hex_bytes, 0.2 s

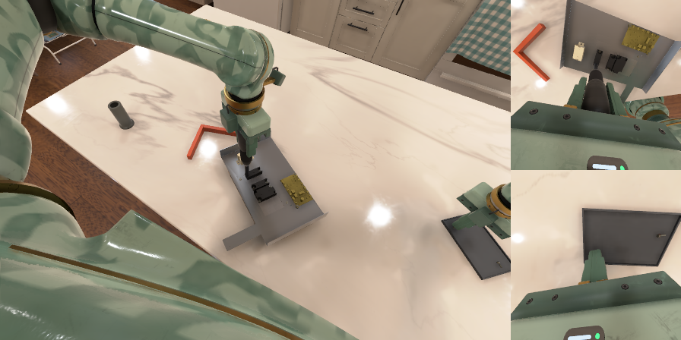R 519 578 200, 1 100 1, 49 0 -87, 0. L -21 417 329, -1 100 0, 51 1 -86, 34. Base. Head 28 58. Camera 600, 0 85 53, 100 0 0

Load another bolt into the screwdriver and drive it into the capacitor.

81781E800800800800FFF801806806800800800C6D800800800800800
